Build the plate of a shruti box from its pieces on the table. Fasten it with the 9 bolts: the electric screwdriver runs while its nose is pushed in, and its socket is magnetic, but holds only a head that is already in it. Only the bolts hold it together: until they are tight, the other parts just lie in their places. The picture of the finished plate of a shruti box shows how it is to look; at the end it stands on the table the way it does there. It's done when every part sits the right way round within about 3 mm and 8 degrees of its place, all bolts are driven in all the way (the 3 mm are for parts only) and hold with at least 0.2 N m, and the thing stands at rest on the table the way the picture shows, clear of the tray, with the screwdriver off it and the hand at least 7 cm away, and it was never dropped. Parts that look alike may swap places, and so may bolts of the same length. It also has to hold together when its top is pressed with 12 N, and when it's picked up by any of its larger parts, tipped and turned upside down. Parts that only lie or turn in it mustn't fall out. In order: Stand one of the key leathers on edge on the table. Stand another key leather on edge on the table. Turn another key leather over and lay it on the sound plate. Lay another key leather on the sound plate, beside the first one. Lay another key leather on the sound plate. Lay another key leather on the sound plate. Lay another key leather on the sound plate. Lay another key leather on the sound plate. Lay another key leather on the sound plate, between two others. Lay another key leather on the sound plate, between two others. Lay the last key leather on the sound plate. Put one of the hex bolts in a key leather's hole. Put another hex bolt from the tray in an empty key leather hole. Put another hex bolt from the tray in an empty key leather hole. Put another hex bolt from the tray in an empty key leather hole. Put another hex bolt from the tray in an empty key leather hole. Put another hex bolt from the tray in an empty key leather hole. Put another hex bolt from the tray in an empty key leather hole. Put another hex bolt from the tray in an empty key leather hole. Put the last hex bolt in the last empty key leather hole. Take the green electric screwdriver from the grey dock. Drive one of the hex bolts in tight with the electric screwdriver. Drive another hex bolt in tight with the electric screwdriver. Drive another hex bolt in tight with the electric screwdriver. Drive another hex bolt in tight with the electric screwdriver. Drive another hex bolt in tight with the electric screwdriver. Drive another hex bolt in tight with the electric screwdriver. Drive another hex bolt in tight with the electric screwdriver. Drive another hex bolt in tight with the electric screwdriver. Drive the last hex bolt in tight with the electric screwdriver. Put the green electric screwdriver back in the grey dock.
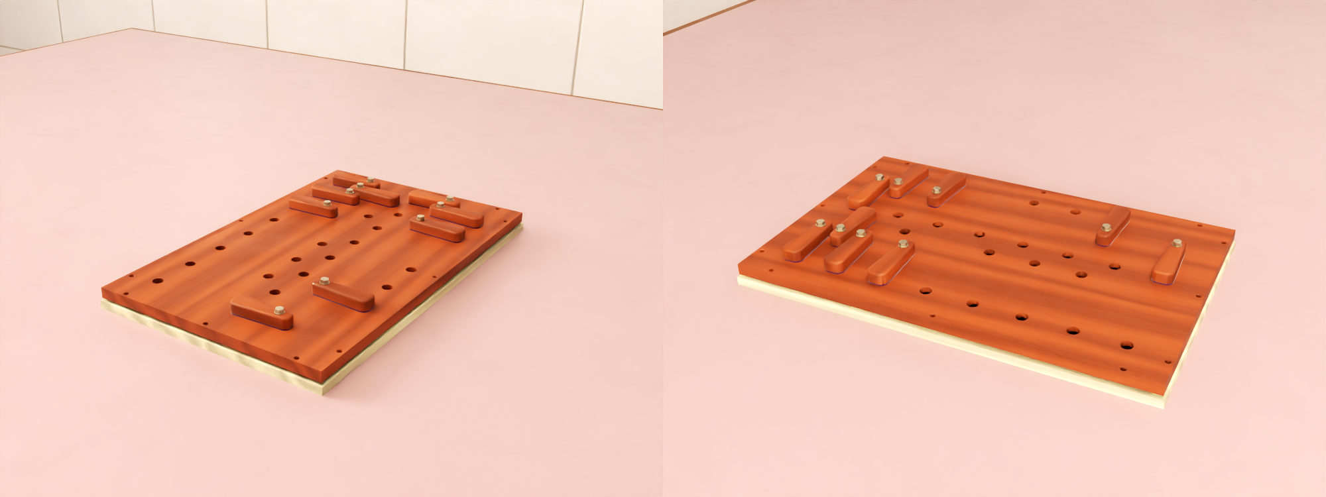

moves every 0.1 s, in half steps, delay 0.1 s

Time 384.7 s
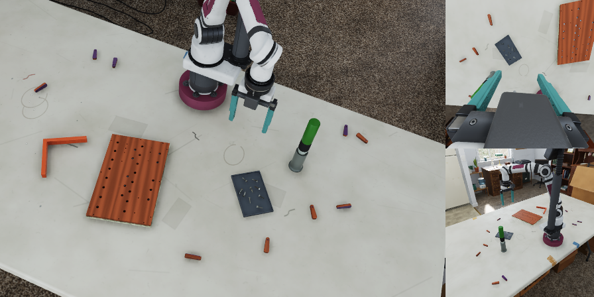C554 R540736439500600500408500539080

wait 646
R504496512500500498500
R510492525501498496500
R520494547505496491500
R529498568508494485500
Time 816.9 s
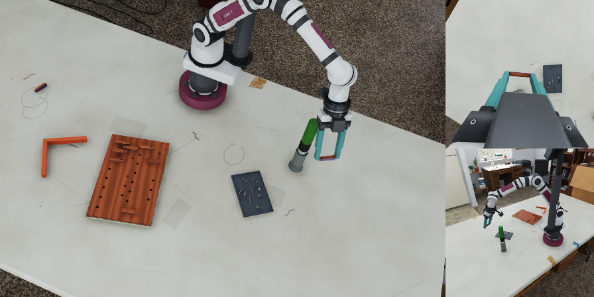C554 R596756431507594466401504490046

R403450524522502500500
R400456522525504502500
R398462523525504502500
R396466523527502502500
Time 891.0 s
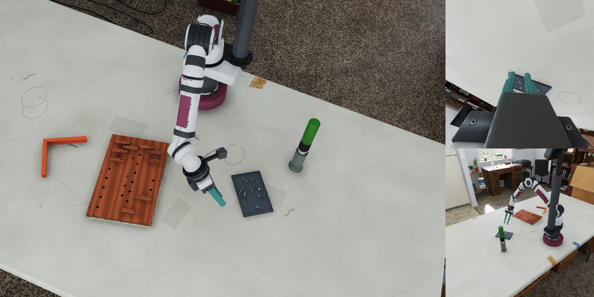C554 R533801418552585491477524594021

R604514505528544463500
R594520507527538465500
R568524507520528474500
R539526504512516484500
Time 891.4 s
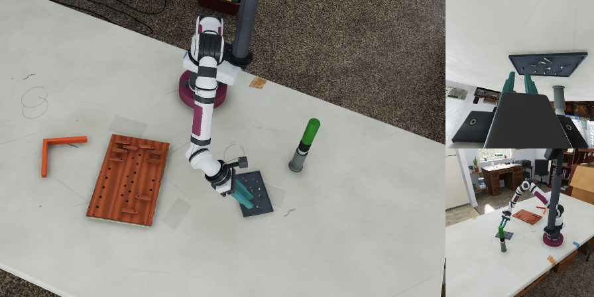C554 R555804419568572488512506599021

R518518501505508491500
hold
hold
hold
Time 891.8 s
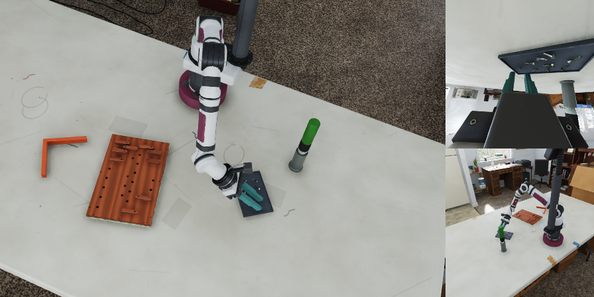C554 R561807420572568486520499598021

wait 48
R500502500500500500490
R500504500
R500506500
R500508500
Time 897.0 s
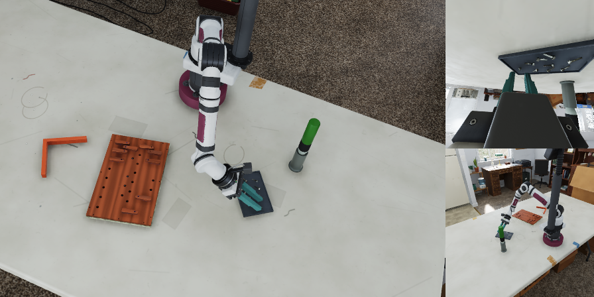C554 R561808420572568486519499598021

R500510500502502500500
R500510500
R500510500500502500500
R500508498
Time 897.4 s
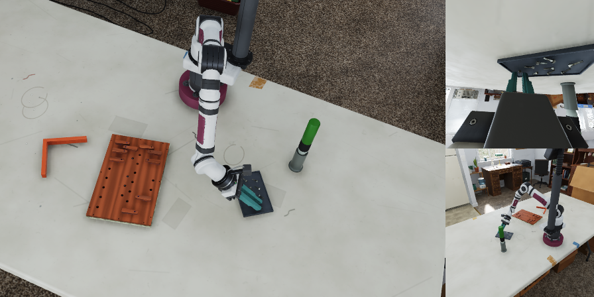C554 R561809420572568486520498598011

R500506500
R500504500
hold
R500504500500500500489
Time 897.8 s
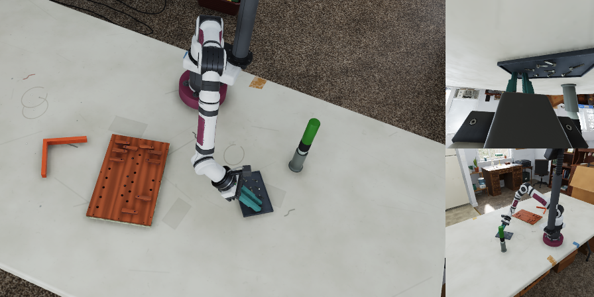C554 R561811420572568485521499598011

hold
hold
hold
R500504502500500502500
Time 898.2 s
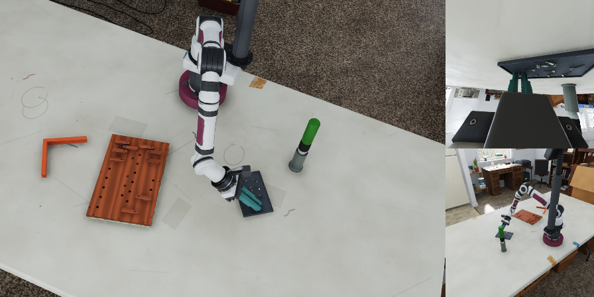C554 R561811420573567485521499598006

hold
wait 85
R498498502
R498486500
R487474496499498506500
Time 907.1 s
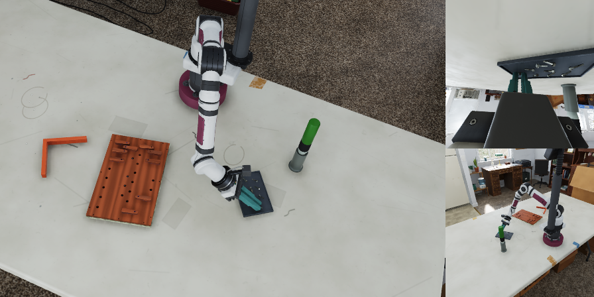C554 R560811420572568485521499598006

R466466491497498517500
R441466487495496529500
R419470485494494539500
R404476481495492545500
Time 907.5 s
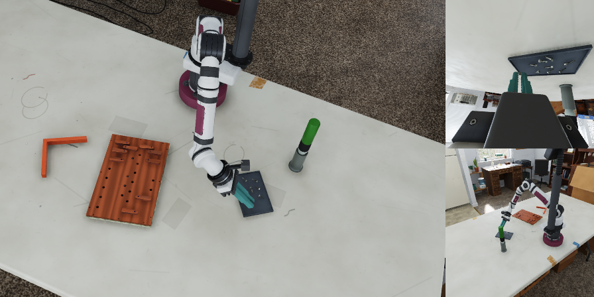C554 R551804418562577484519505598006

R399484480494492550500
R397486480494492550500
R396488483496492549500
R394490485498490551500
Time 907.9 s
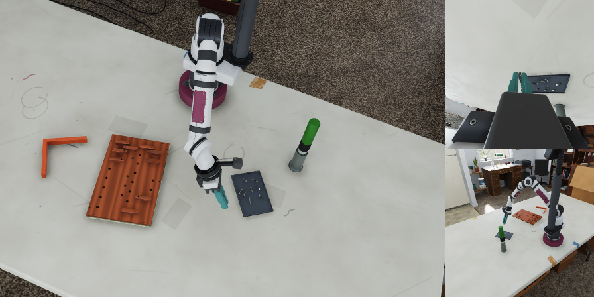C554 R533800415538591484511513599006

R396490487498490551500
R397490488498490551500
R395492491498492551500
R393492491500492551500
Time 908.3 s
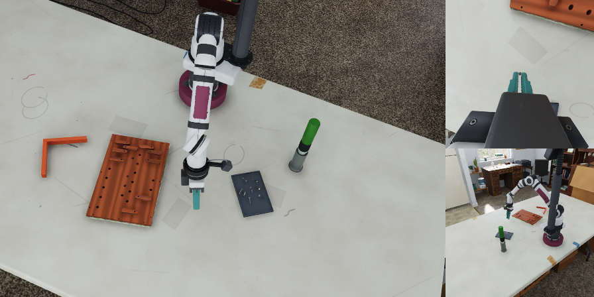C554 R511798412507598484498516599006

R393494493502490550500
R394496495502490550500
R396498497502492550500
R398502498504492548500
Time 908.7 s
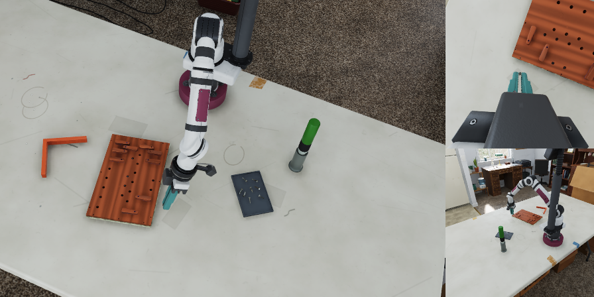C554 R486797410470594484485512598006

R409512499505492544500
R427518500504494536500
R456524501502496524500
R480524501500498512500
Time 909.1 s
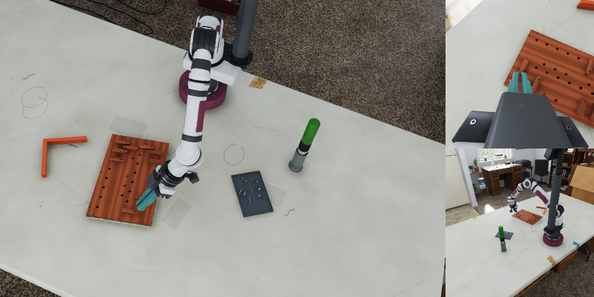C554 R469799410447583484478504597006

R494514501
R498504500
hold
hold
hold
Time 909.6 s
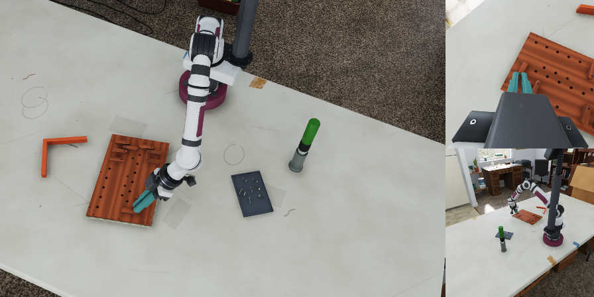C554 R468802410444582484477504597006

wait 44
R500502500
R500506500502500500500
R500508498
hold
R500504500
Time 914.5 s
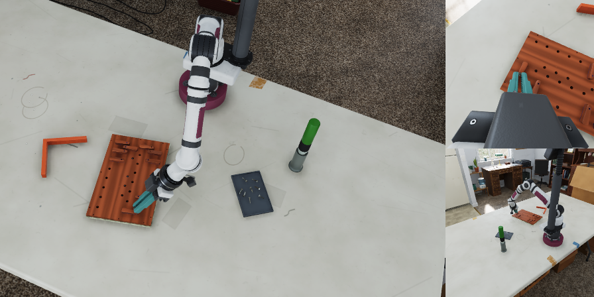C554 R468803410445582485477503597006

hold
hold
hold
R500502500
hold
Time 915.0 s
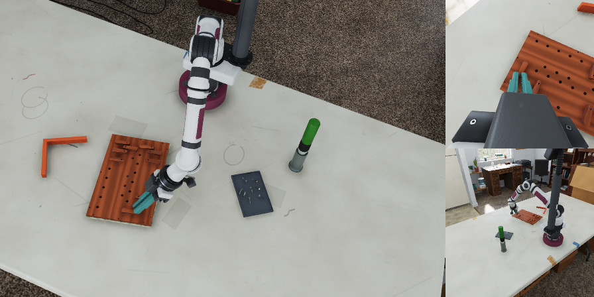C554 R468803410445582485477503597006

R500502500
R500504500
hold
hold
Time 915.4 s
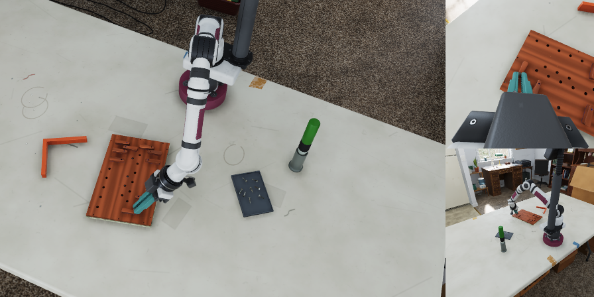C554 R468804410445582485477503597006

hold
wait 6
R498504500
R498506500
R498506500
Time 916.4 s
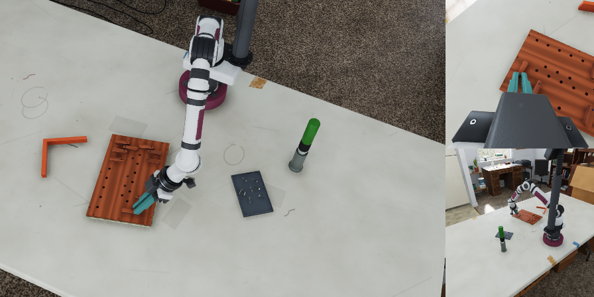C554 R467805410445582485477503597006

R500504500
hold
hold
R500502500
R500502500500500500514
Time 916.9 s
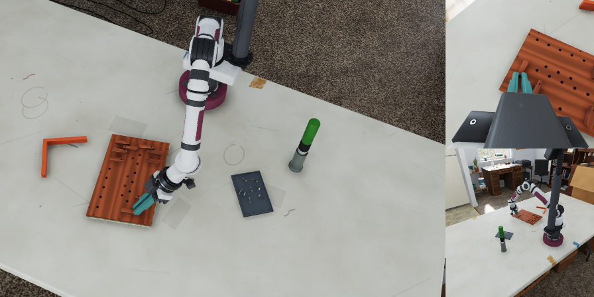C554 R467805410445582484477503597006

R500502500500500500504
R500500500
hold
hold
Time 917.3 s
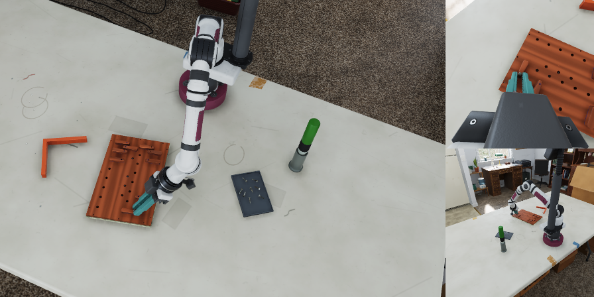C554 R467805410445582484477503597010

hold
hold
hold
hold
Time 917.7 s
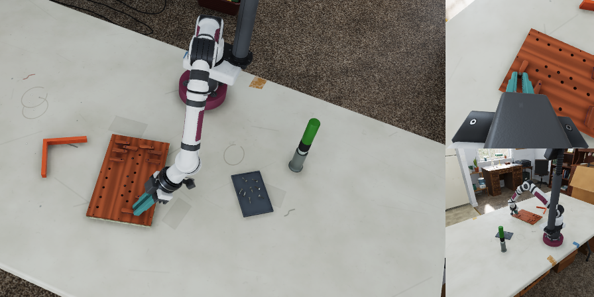C554 R467805410445582484477503597010

hold
hold
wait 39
R500496500
R502482500
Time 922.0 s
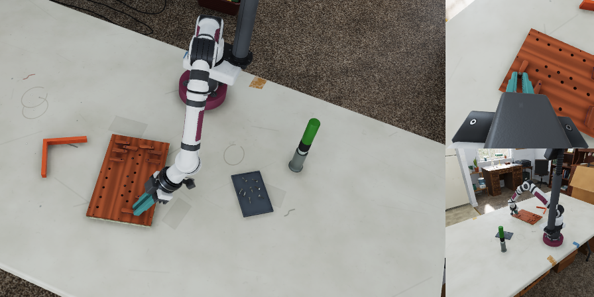C554 R467805410445582484477503597010

R510472500499500496500
R528468499498504488500
R549472502498510476500
R574480506500512464500
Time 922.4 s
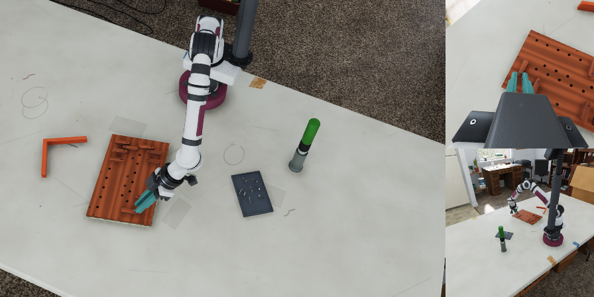C554 R469801410446583484478504597010

R591488509500514453510
R597494511501514447500
R597498511501514443500
R597502512501514441500
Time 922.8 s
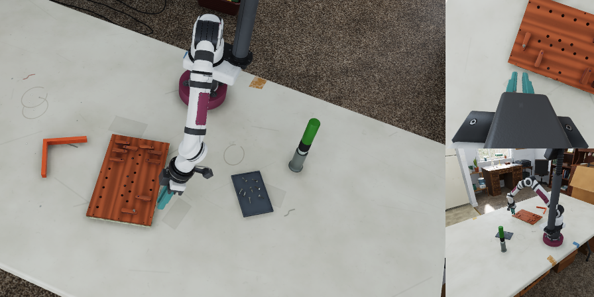C554 R487798412473596488490509599017

R598504514499514441500
R596504517499514441500
R596504519498516439500
R596504519499518441500
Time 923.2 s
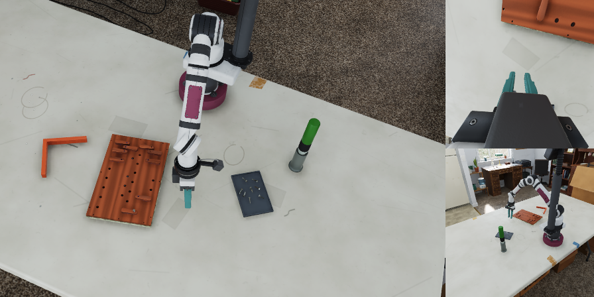C554 R508799415511599488504511599020

R597504521497520446500
R595504523498522448500
R593504523498522450500
R593506523497522456500
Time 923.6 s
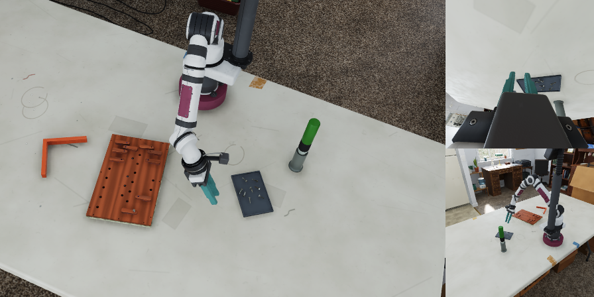C554 R526799419542589484520509598020

R593508525498524464500
R592510528497524470500
R587514526498520476500
R581520523497516484500
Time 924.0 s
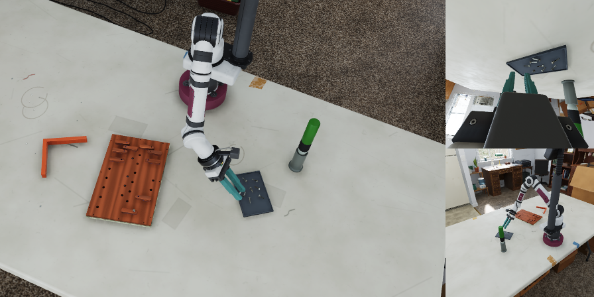C554 R548801424563573472539502592020

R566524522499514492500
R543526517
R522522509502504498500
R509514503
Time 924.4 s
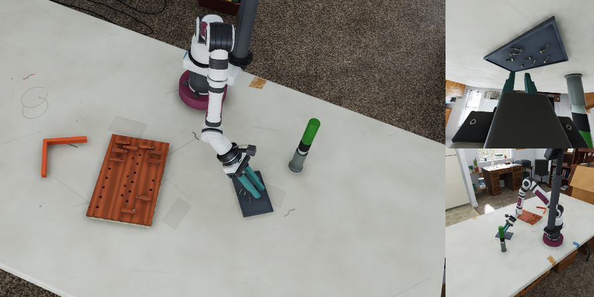C554 R561805428564568465548500588020

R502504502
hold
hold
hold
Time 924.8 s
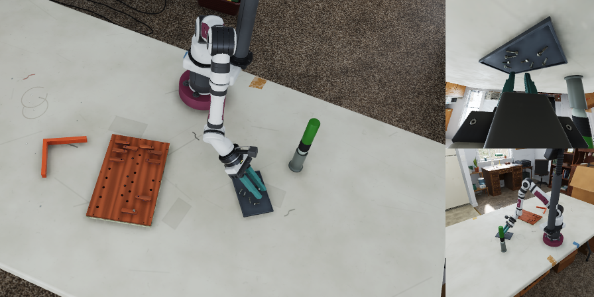C554 R563807429565568465549499587020

hold
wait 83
R500496498500494502500
R497494496501486504500
R495494495501478506500
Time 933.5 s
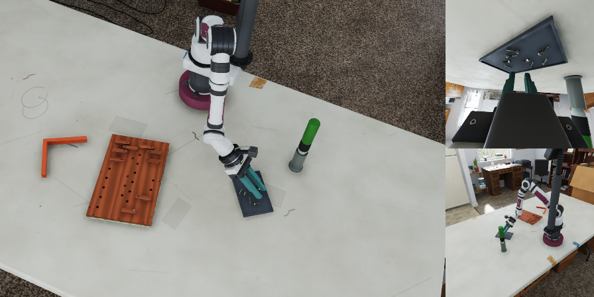C554 R563807429565568467546499589020

R494496491501470506500
R492496489503462506500
R492498489503456506500
R490500487503450504500
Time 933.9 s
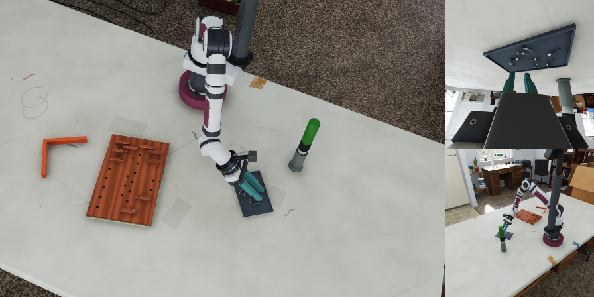C554 R561806427568571484524499597020

R490502485502446500500
R488504488501446494500
R488506490501450492500
R490506491499462492500
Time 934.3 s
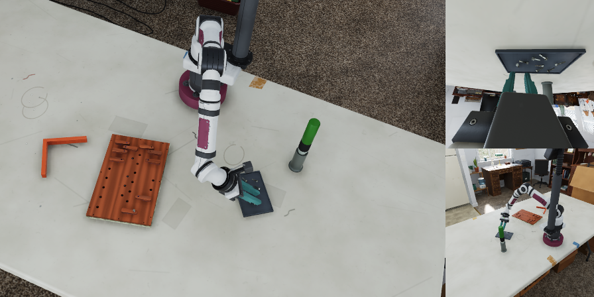C554 R559806425570571508491498600020

R495508495499476494500
hold
hold
hold
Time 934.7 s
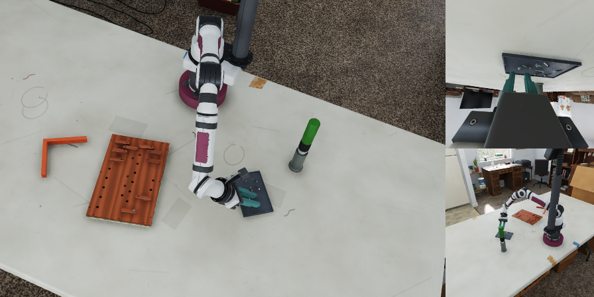C554 R558807423570568522471499596020

hold
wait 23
R500500500500500500490
R500502500
R500506498
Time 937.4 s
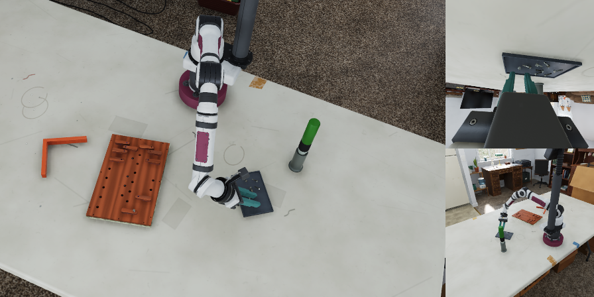C554 R558807423570568521472499596020

R502508498
R502510500500498500500
R502512500
R500510500
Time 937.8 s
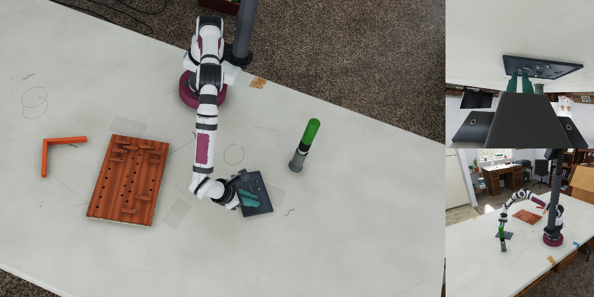C554 R558808423570568522472499596010

R500508500
R500508500
hold
R500504500
